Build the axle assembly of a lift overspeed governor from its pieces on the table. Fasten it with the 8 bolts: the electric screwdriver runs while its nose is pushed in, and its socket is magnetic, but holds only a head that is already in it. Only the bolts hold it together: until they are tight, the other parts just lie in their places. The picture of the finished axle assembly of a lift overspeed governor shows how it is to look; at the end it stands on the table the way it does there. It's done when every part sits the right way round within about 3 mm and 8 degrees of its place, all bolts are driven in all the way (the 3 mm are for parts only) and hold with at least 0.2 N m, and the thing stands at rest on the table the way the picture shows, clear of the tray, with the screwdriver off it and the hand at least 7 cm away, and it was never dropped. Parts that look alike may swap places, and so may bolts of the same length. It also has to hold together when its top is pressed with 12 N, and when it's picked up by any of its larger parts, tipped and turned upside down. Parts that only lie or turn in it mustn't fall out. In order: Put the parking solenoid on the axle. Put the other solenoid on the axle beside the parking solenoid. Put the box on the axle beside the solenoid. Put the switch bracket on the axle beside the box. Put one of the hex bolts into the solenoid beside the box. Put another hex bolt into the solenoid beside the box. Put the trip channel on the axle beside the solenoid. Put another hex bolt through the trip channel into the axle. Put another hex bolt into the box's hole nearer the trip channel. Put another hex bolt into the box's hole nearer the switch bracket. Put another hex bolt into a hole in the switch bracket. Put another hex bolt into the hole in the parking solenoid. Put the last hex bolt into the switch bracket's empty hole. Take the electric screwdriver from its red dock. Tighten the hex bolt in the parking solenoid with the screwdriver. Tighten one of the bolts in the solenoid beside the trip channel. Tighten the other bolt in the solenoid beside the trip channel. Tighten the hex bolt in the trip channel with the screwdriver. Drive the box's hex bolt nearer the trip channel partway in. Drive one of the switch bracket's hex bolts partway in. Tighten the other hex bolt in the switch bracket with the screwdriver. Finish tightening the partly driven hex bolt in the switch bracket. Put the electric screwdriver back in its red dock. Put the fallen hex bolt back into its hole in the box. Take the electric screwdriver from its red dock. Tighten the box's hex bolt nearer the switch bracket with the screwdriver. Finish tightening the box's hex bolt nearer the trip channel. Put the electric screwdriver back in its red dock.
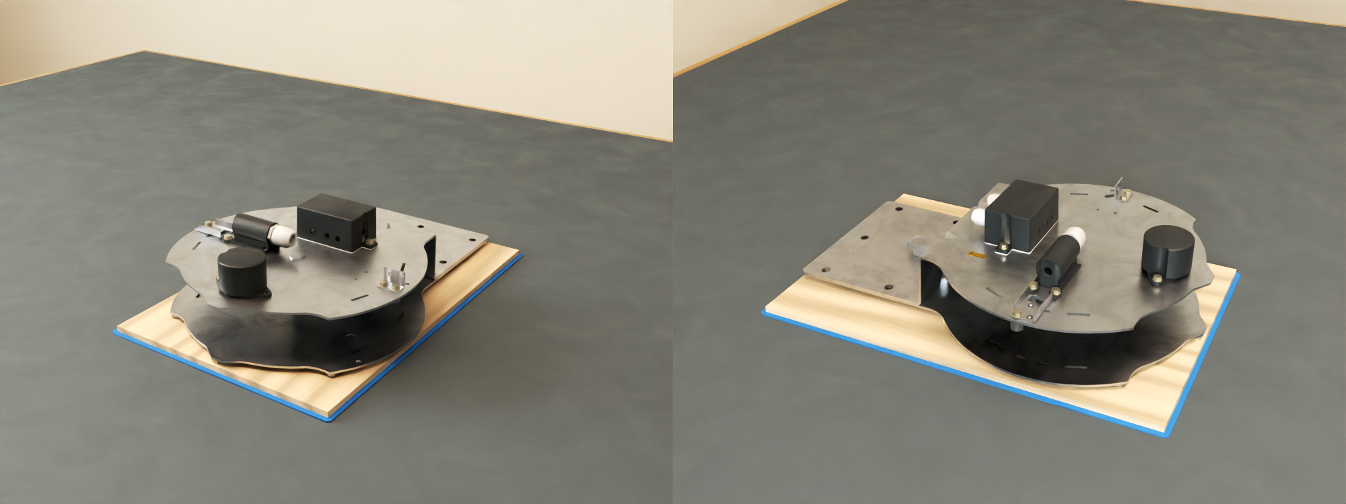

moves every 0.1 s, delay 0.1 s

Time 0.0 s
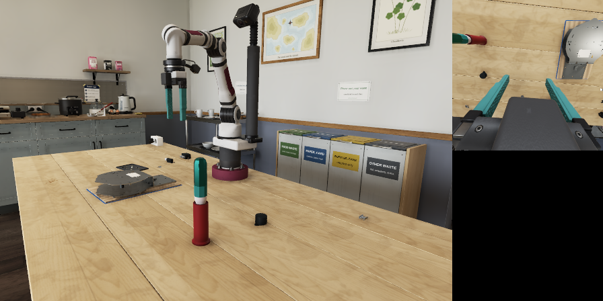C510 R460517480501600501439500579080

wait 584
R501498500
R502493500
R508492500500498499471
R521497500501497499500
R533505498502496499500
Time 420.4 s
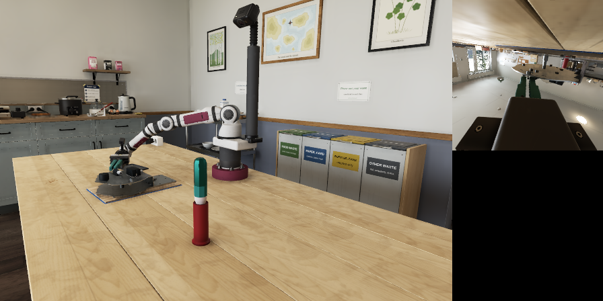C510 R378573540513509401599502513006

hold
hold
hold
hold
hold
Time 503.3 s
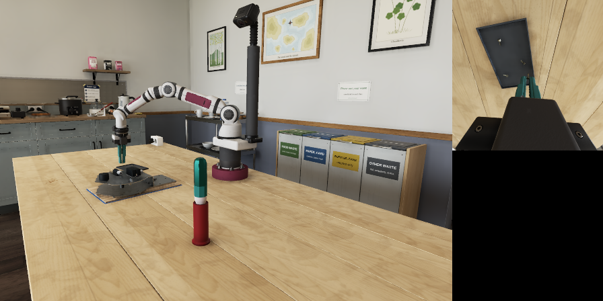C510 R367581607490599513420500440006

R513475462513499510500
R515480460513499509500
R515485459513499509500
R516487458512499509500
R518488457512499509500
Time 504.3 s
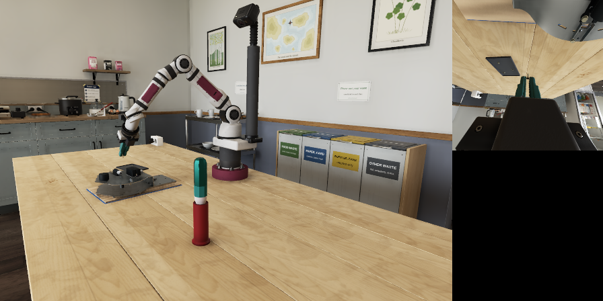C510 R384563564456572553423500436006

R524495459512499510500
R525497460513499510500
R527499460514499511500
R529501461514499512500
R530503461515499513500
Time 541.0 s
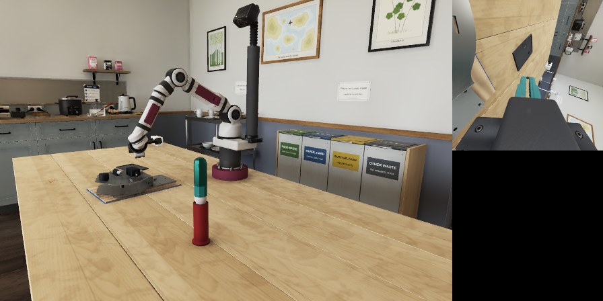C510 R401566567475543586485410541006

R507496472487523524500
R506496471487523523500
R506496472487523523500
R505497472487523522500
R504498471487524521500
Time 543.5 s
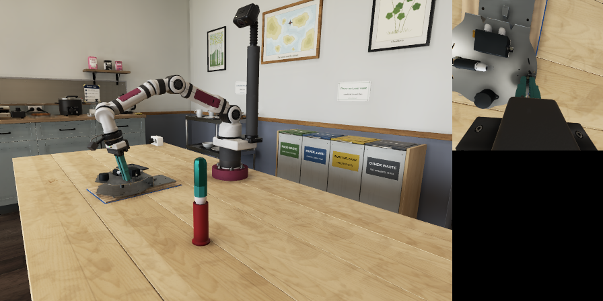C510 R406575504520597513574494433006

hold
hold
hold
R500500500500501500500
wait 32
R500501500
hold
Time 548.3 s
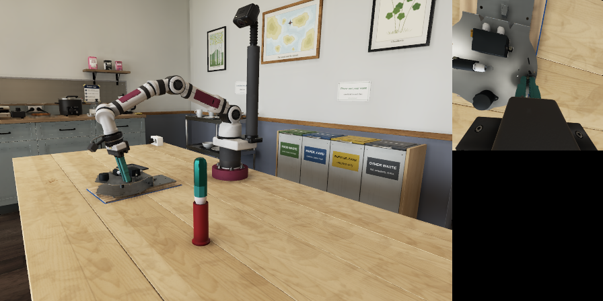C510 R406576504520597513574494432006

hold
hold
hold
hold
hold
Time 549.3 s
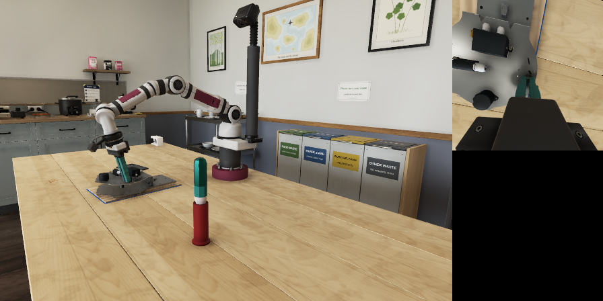C510 R406576504520597513574494432006

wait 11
R500500500500500500504
hold
hold
hold
hold
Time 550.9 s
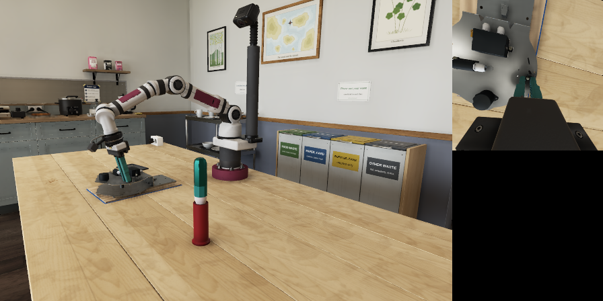C510 R406576504520597513574494432010

hold
hold
hold
hold
hold
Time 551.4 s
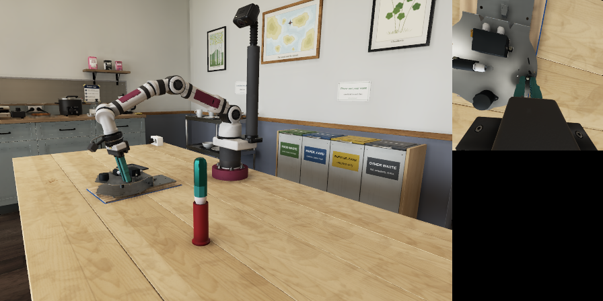C510 R406576504520597513574494432010

hold
hold
hold
hold
hold
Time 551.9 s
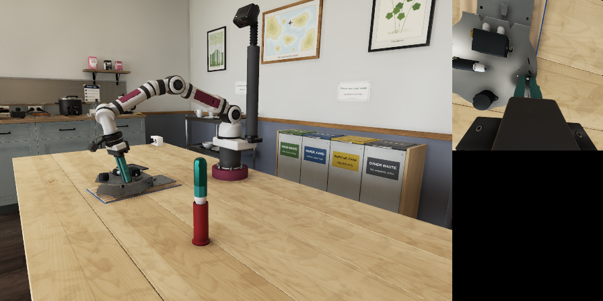C510 R406576504520597513574494432010

hold
hold
hold
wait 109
R500498500
R499493499
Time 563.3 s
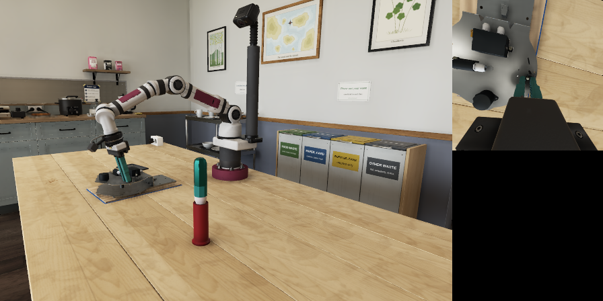C510 R406576504520597513574494432010

R498488501499496500500
R497485505497490499500
R496484512495482498504
R495486523494474498500
R493489533493469498500
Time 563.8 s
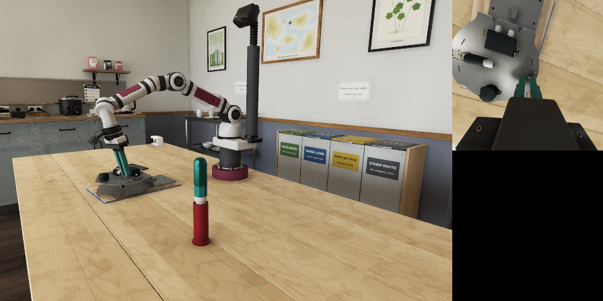C510 R405570506519598511582490444010

R491491541493468498500
R491493545493467498500
R491496548493466498500
R490498550494466498500
R490499552495466499500
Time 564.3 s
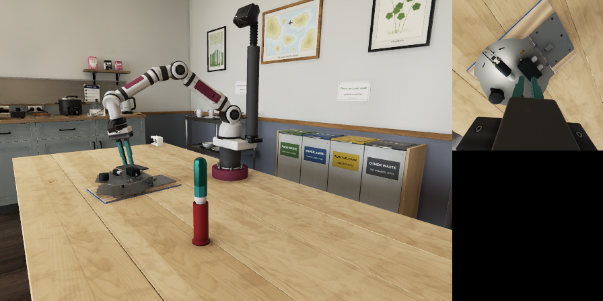C510 R400565526516598507599484501014

R489501552495466499500
R488503552495466499500
R487503552495467499500
R486504552496467500500
R484505551496467501500
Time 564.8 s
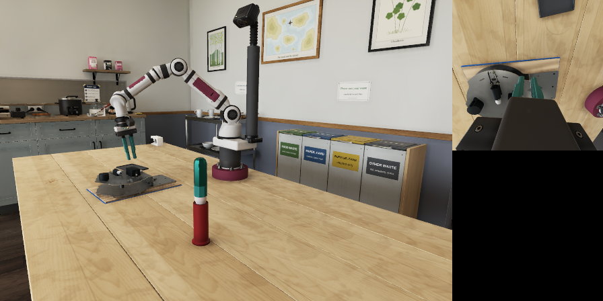C510 R395566553514599504579486560014

R483506550497468500500
R483507550497468500500
R484509551497468501500
R484510551498468501500
R482512550498468501500
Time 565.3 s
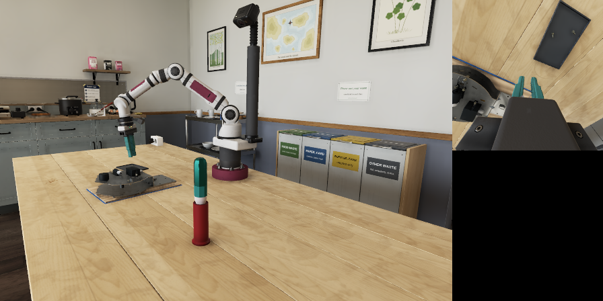C510 R388569579511599503531494595014

R482514549498468501500
R483516549498467501500
R483518546499466502500
R485522541499467502500
R488524532500471501500
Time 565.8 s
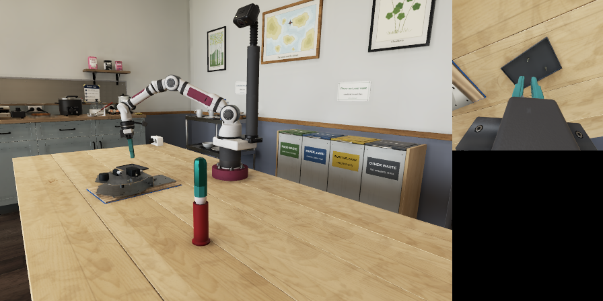C510 R381576605508600503472500596014

R492524520500478501500
R495520510500486501500
R497514505
R499507502
R500503501
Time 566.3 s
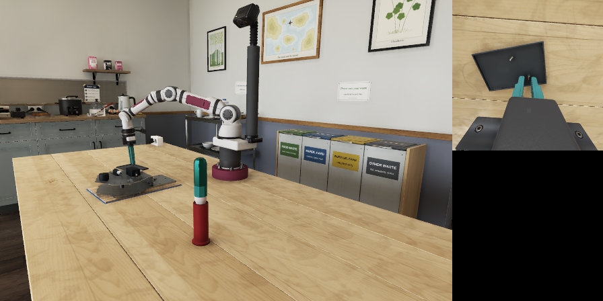C510 R378587615506600503441501581014

hold
hold
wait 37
R500501500500499500500
R500503500
R501504501500499500500
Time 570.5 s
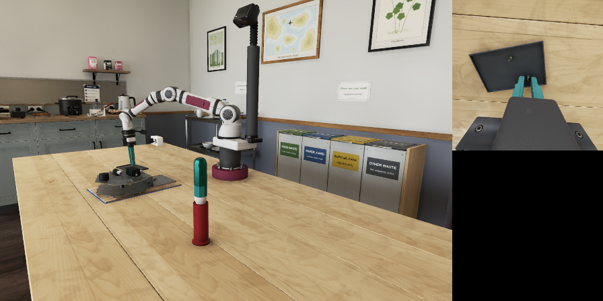C510 R378588615506600504441500581014

R501503501
R500502501
hold
hold
hold
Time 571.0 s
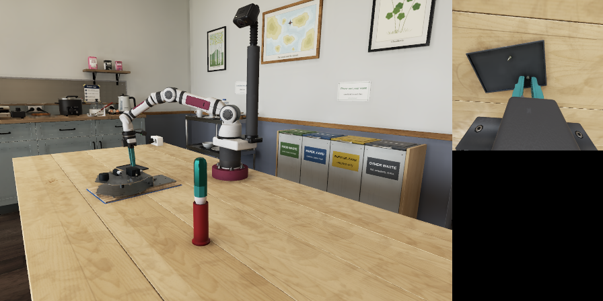C510 R378589616506600504440500580014

R500500499501500500495
hold
R500500500500500500495
R500500501500500500497
hold
hold
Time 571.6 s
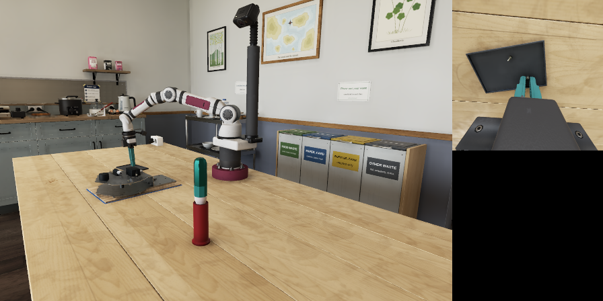C510 R378589616506600505440500580008

hold
hold
R500500500500500500497
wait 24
R500499500
R500496500
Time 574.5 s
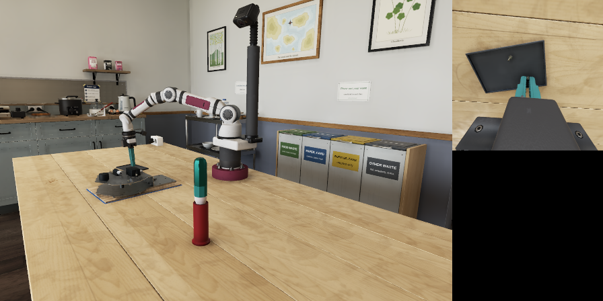C510 R378589616506600505440500580006

R500494500500497500500
R500495500500492500500
R500497500500486500500
R499499501500479500500
R498500501500473500500
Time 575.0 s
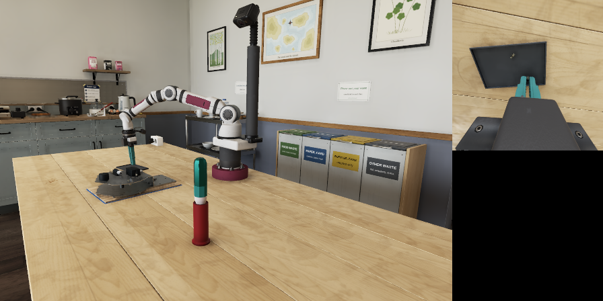C510 R378587616505600505431500573006

R498500501500470500500
R498500501500469500500
R499500501500469500500
R499500500501470500500
R498500499501473500500
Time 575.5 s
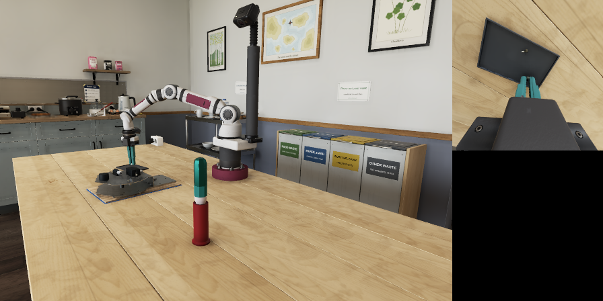C510 R377587617502600507404500527006

R498500499500477500500
R499502500500484500500
R500503501500491500500
R500505501500496500500
R500504500
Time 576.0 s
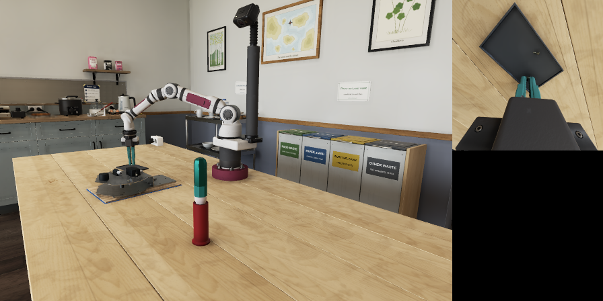C510 R376588618499600507400500491006

R499502500
hold
hold
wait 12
R500500500500500500504
hold
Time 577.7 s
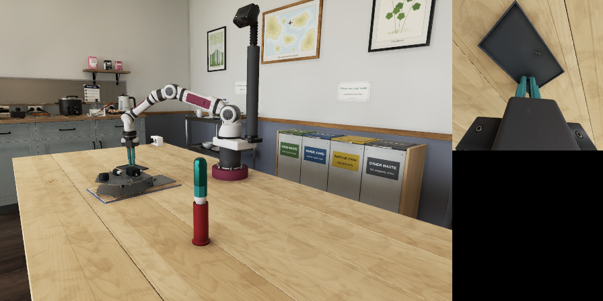C510 R376589618499600507401500490006

hold
hold
hold
hold
hold
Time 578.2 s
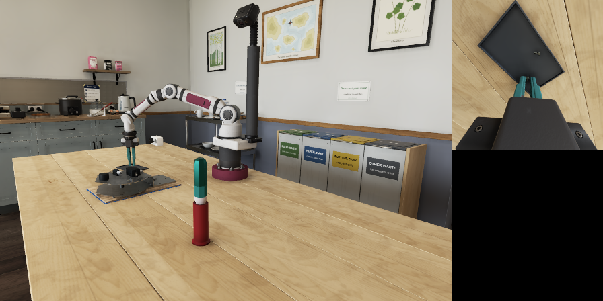C510 R376589618499600507401500490010

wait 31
R500498500
R501495500501500500500
R501493500504500500504
R500495500510499501500
R500498500517499502500
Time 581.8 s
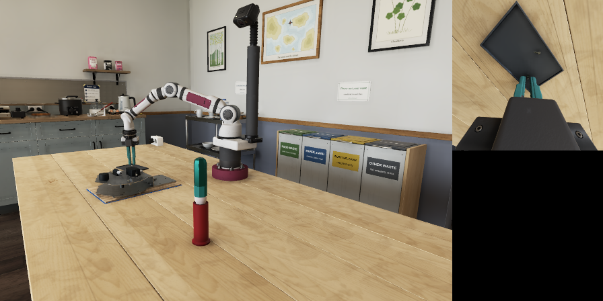C510 R376587618499600510401500490010

R500498500524500503500
R500498500529500503500
R500498499531499503500
R500499499533499503500
R500498499535499504500
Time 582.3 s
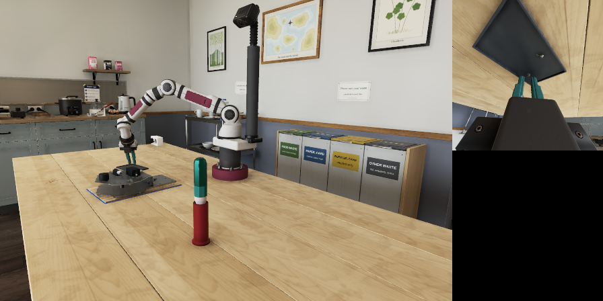C510 R377586618493583556401500488014

R499497499533499504500
R499497499527499504500
R499499499520500503500
R499500499513500502500
R500500499507500501500
